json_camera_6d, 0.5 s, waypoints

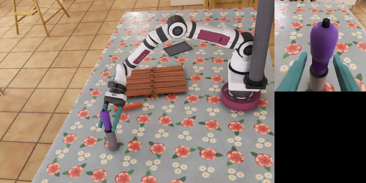R -119 138 1161, -26 93 -25, -91 -15 38, 50. Camera 959, -14 -76 -64
{"arm": {"position": [-0.119, 0.138, 1.161], "rotation": [-0.320, -0.330, -0.888, -0.912, -0.148, 0.384], "gripper": 0.050}}

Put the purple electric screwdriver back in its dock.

{"arm": {"position": [-0.107, 0.084, 1.168], "rotation": [-0.320, -0.330, -0.888, -0.912, -0.148, 0.384], "gripper": 0.050}}
